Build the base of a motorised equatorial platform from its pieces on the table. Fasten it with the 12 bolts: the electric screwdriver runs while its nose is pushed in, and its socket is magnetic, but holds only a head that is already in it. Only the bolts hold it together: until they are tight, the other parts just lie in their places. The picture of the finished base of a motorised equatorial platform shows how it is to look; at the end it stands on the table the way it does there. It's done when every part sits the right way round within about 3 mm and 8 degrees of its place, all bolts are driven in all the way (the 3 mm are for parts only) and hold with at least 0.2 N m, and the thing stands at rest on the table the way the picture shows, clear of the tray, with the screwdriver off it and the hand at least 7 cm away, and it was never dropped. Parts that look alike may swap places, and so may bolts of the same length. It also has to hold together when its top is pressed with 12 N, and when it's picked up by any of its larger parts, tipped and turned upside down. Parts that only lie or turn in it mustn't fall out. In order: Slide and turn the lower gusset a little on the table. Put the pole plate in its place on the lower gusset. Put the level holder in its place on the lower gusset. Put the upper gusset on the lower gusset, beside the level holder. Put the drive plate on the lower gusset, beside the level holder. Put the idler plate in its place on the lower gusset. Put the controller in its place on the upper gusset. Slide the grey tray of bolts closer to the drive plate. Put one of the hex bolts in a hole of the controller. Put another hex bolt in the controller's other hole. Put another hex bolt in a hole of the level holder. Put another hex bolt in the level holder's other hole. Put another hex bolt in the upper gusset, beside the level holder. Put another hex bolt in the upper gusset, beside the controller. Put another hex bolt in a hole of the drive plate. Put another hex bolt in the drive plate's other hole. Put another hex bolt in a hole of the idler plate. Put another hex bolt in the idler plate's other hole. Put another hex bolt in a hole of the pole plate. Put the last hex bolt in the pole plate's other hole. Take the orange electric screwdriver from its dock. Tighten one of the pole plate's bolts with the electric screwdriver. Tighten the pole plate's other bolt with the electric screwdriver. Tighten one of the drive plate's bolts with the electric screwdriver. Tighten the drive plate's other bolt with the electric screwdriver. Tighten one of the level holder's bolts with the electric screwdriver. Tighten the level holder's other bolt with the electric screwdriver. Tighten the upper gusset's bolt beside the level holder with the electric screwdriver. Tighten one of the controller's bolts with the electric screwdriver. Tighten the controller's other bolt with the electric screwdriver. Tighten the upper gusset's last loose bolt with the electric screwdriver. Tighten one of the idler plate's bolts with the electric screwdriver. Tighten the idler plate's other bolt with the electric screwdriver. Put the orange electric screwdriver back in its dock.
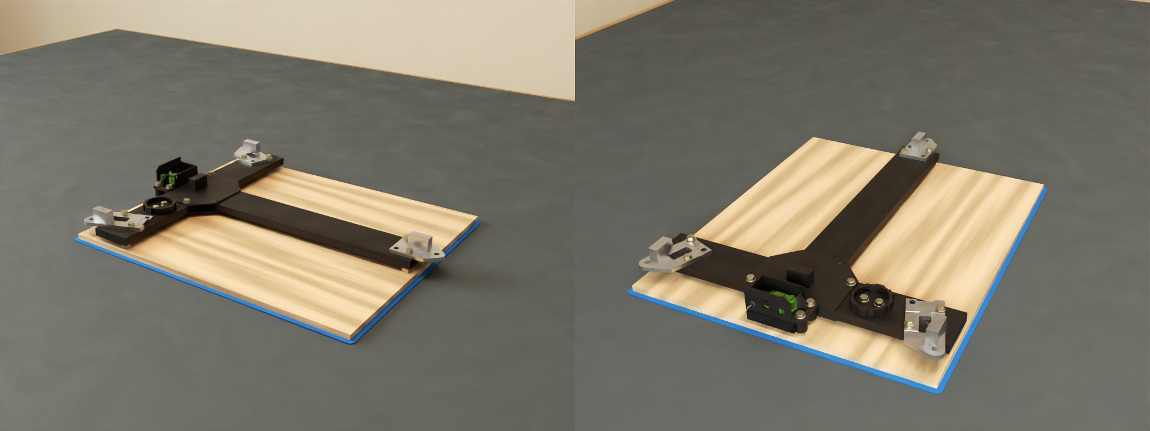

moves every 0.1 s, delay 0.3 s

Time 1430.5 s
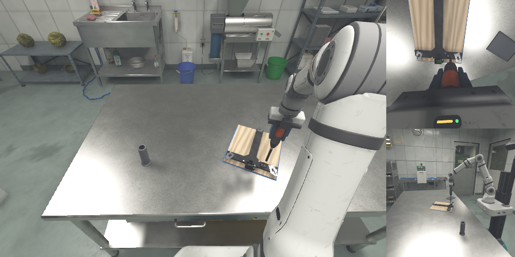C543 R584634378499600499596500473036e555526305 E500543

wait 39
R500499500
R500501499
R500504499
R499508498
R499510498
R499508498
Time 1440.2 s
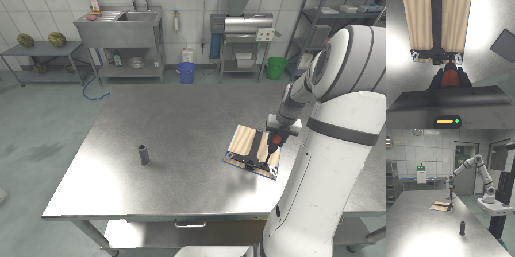C543 R584642377499600499596500473036e556528308 E500543

hold
hold
hold
hold
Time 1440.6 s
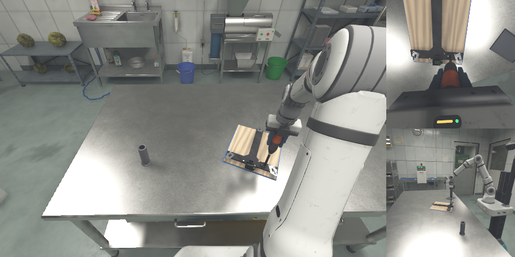C543 R584642377499600499596500473036e556528308 E500543

hold
hold
R500503501
hold
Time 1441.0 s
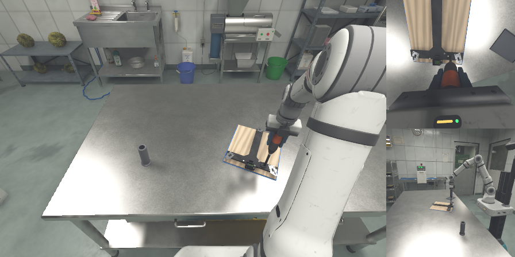C543 R584642377499600499596500473036e556528308 E500543

hold
hold
hold
R500503500
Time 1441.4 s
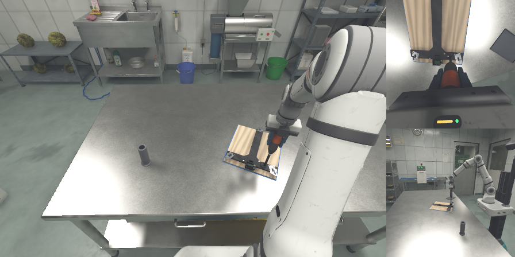C543 R584642377499600498596500473036e556528308 E500543

hold
hold
hold
hold
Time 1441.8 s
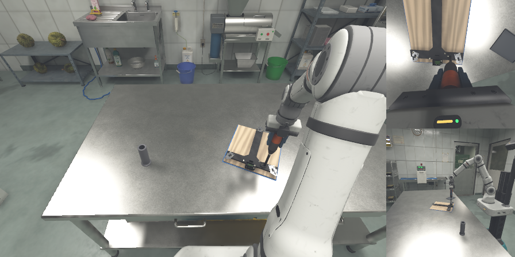C543 R584642377499600499596500473036e556528308 E500543

hold
hold
hold
hold
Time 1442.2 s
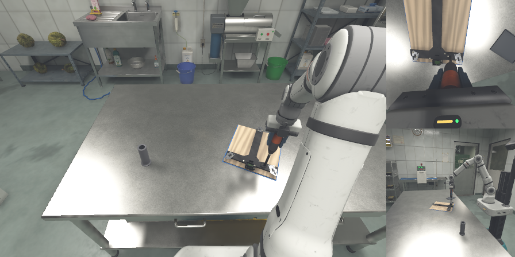C543 R584642377499600499596500473036e556528308 E500543

hold
R500503500
hold
hold
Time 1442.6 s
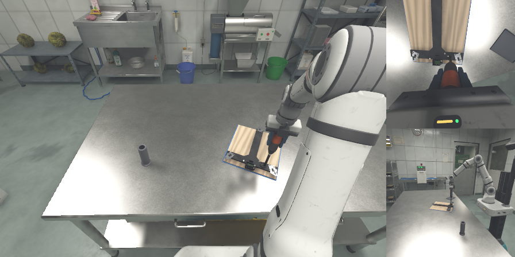C543 R584642377499600499596500473036e556528308 E500543

hold
hold
hold
hold
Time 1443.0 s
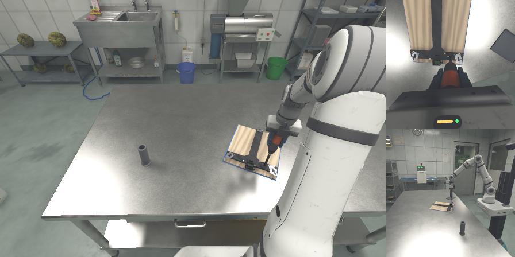C543 R584643377499600499596500473036e556528308 E500543

hold
hold
hold
hold
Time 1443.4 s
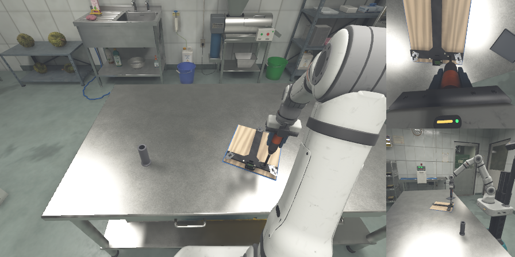C543 R584643377499600499596500473036e556528308 E500543

hold
hold
hold
hold
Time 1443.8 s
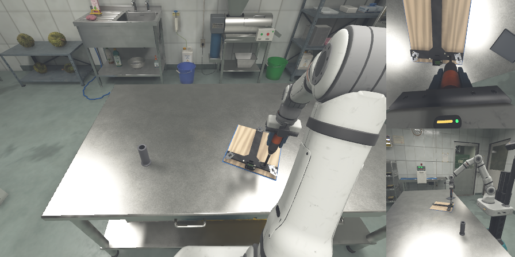C543 R584643377499600499596500473036e556528308 E500543

hold
R500500500
R500497500
R500493500
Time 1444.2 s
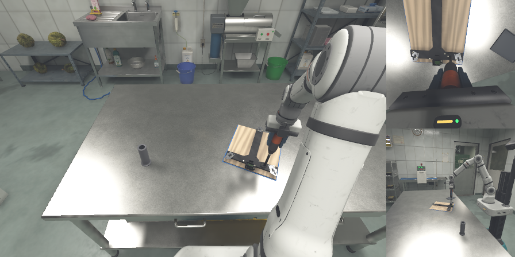C543 R584643377499600499596500473036e556528308 E500543

R500488500
R500484500
R499485502
R496487505
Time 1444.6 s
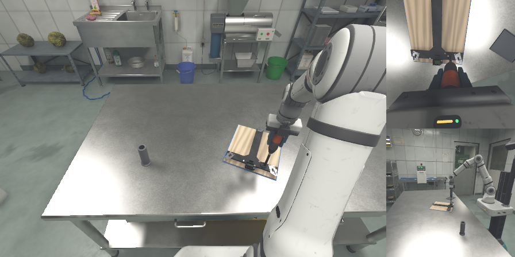C543 R583641377499600499596500473036e556527307 E500543

R495490506
R495494505
R496497504
hold
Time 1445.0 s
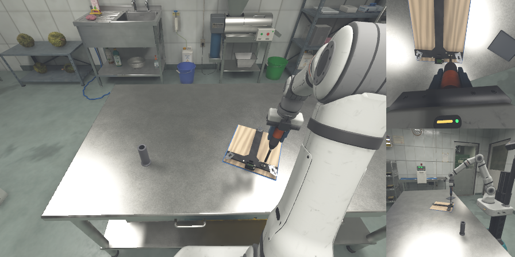C543 R582635378499600499596500473036e554526305 E500543

hold
R500499500
hold
hold
